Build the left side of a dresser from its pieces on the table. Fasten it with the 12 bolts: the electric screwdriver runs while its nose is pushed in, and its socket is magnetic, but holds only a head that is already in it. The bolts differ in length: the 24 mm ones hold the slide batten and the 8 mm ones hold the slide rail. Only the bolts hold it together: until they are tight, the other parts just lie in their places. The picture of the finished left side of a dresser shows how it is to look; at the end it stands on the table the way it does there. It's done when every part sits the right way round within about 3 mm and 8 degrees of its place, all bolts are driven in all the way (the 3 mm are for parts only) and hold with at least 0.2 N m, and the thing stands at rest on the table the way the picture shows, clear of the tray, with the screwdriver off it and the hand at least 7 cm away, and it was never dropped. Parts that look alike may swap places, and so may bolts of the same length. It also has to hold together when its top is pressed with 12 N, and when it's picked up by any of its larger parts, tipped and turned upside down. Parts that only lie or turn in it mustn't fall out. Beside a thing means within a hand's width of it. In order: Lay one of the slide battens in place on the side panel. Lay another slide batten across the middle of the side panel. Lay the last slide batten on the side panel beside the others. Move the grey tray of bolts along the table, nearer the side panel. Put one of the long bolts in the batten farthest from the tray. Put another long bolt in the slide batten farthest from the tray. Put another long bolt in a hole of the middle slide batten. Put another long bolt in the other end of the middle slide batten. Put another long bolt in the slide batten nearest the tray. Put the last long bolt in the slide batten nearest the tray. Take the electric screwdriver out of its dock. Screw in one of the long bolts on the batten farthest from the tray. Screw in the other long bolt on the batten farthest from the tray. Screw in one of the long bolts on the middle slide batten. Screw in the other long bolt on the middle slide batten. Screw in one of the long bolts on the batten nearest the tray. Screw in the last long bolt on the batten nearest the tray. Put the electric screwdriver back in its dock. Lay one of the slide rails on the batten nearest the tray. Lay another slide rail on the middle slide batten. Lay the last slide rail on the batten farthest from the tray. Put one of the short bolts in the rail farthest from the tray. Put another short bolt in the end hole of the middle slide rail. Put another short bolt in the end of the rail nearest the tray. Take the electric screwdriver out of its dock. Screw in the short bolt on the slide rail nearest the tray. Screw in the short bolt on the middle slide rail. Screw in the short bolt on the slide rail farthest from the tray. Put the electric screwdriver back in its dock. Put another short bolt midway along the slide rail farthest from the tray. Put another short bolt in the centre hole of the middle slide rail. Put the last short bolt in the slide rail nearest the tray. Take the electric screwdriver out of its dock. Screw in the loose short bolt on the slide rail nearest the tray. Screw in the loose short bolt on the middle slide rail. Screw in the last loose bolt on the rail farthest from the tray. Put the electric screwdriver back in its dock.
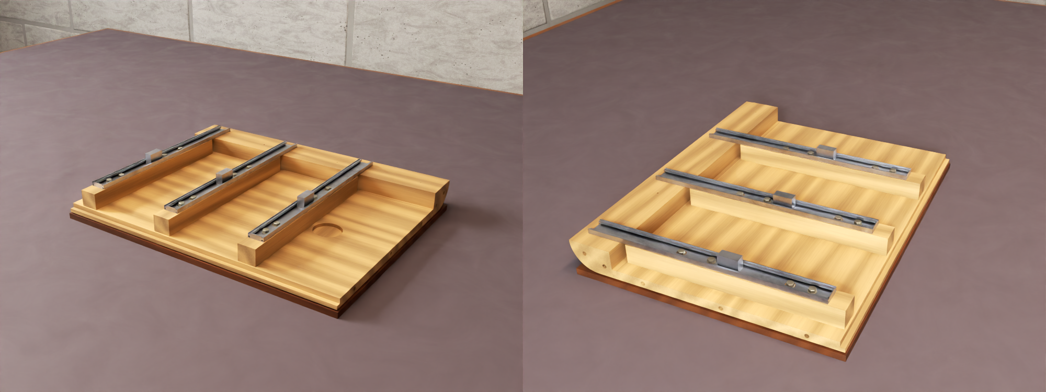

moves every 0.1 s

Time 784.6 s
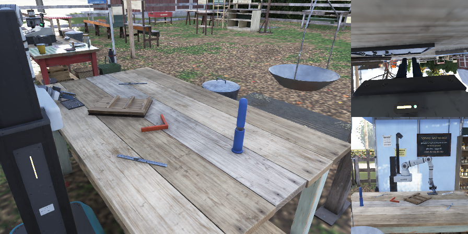C525 R343636607563547562429501570012e310516562

R499507501
R500507501
R500507500
R500505500
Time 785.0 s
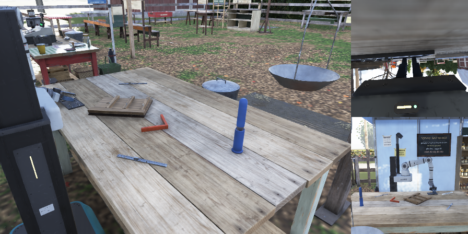C525 R343639607563547562429501571012e309519563

R500503500
hold
hold
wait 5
R500501499499500500488
